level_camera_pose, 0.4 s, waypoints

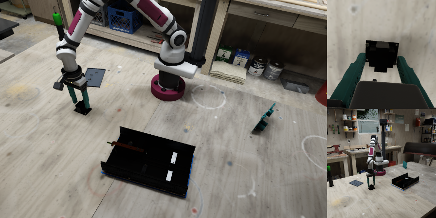R -297 630 617, 0 100 0, 92 0 -39, 52. Camera 1432, 6 72 69, 100 -8 0
R426657404500600500592500461052

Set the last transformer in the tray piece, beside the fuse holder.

R426661404500600500592500461052
